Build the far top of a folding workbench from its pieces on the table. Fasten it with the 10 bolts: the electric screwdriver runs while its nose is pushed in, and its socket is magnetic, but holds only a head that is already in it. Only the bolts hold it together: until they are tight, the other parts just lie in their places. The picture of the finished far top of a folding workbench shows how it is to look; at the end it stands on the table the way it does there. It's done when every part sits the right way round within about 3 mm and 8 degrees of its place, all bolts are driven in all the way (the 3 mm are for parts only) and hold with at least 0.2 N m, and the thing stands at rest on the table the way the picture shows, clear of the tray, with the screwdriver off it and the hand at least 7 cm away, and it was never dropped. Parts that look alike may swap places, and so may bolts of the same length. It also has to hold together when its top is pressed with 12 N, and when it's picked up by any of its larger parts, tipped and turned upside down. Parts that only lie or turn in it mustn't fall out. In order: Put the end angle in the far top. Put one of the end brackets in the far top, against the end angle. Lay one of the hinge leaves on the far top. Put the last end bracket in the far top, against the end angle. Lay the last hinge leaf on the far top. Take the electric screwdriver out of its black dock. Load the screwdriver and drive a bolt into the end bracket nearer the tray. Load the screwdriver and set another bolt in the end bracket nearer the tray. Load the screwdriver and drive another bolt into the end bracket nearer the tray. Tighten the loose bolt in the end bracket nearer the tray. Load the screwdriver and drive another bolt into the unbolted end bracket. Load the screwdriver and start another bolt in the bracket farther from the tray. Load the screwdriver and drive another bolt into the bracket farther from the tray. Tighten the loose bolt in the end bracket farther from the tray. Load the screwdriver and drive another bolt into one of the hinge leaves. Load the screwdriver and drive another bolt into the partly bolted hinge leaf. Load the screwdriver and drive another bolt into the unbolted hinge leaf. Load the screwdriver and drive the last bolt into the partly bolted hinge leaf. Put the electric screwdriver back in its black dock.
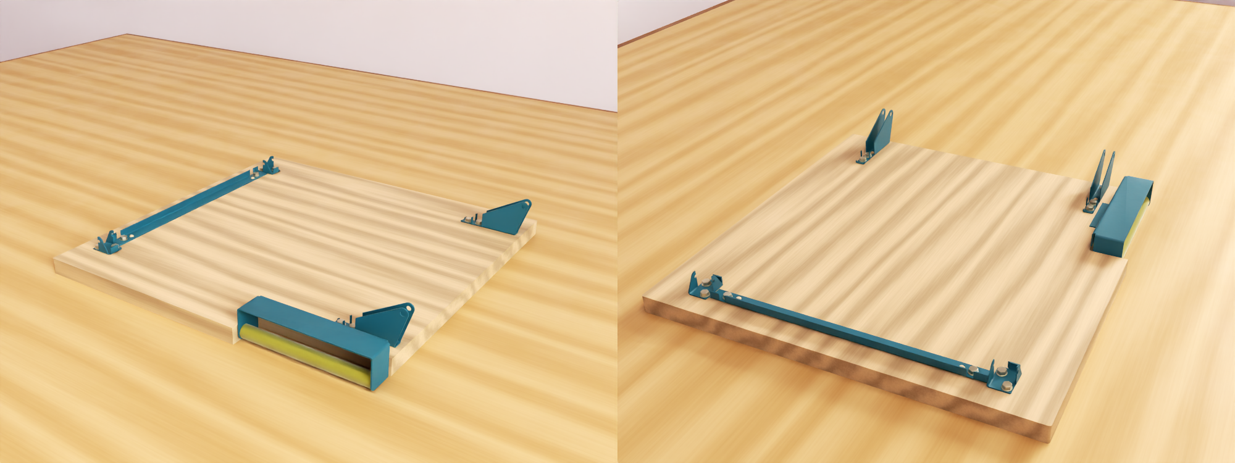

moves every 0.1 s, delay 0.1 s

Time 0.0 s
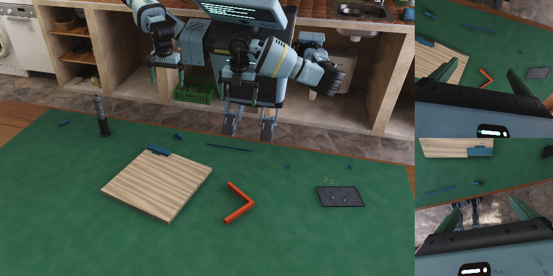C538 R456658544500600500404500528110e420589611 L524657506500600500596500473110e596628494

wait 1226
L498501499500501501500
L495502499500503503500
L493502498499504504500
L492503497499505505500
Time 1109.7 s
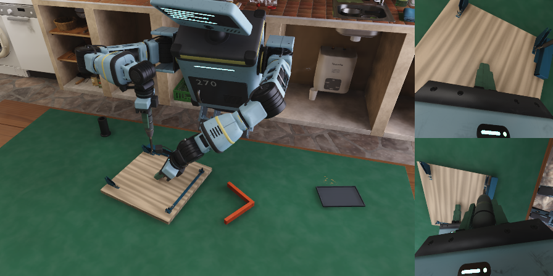C538 R439682507497600501510500599035e379634553 L447719473436574518528501596000e547642483

hold
hold
hold
hold
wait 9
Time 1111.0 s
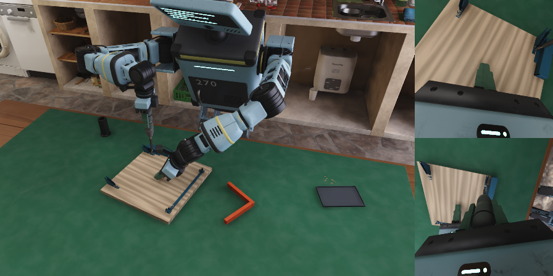C538 R439682507497600501510500599035e379634553 L447719473436574518528501596000e547642483

hold
hold
hold
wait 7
R501500500
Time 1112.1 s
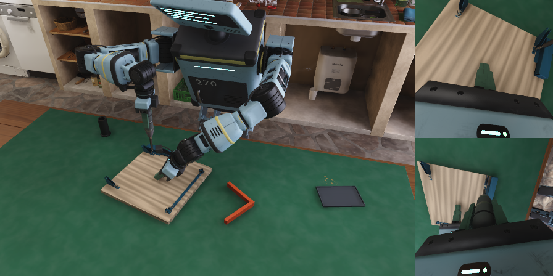C538 R439682507497600501510500599035e379634553 L447719473436574518528501596000e547642483

R501501500
R501504501
R501506502e499500502
R500508501
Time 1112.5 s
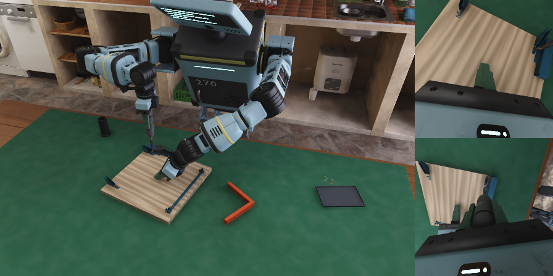C538 R439683508497600501510500599035e379635553 L447719473436574518528500596000e547642483

R500508500
R499508501
R499504500
R499503500
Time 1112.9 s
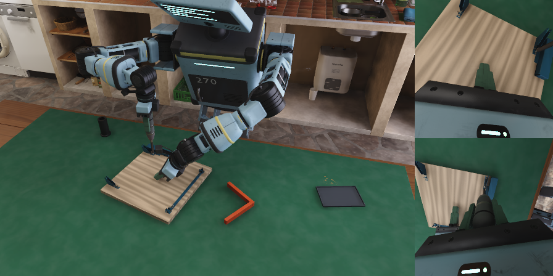C538 R439687508497600501510500599035e379636553 L447719473435574518528501596000e547641483

R500501500
R500500500
hold
hold
hold
R500499500
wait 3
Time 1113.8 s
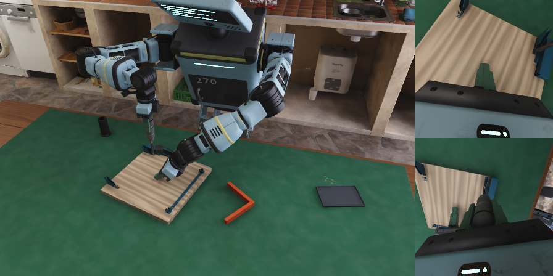C538 R439688508497600501510500599035e379637554 L447719473435574518528501596000e547641483

hold
R500500500
hold
R499500500
R499500500
R500500499
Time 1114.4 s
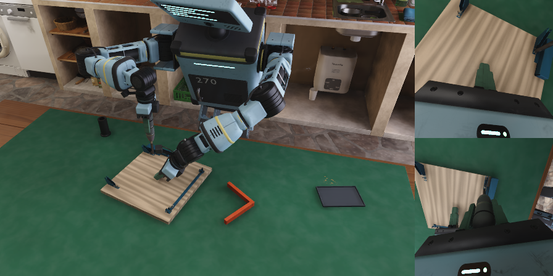C538 R439688508497600501510500599035e379637554 L447719473435574518528501596000e547641483

hold
R501500500
hold
R501500500
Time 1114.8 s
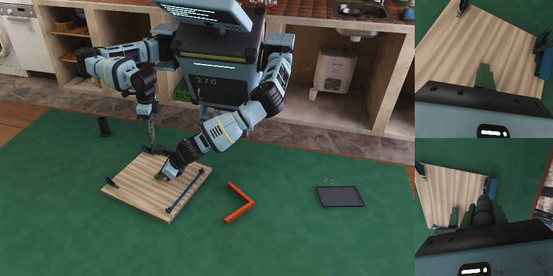C538 R439688508497600501510500599035e379637554 L447719473435574518528501596000e547641483

R500500501
hold
hold
R500501500
